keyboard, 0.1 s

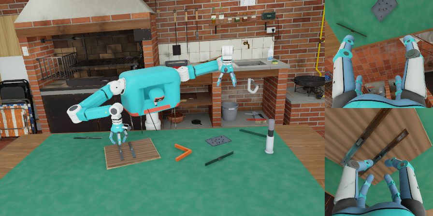R -323 694 1392, -5 100 0, -96 -5 -28, 40, tips 0 -27 123, 27 0 123, 0 27 123, -27 0 123. L 405 430 1636, -1 100 0, -89 0 -45, 126, tips 0 73 123, 73 0 123, 0 -73 123, -73 0 123. Base. Camera 1543, -2 33 94, 100 7 0

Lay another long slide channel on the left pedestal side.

R> a1 f1 L> s3 B -2 0 -0.2
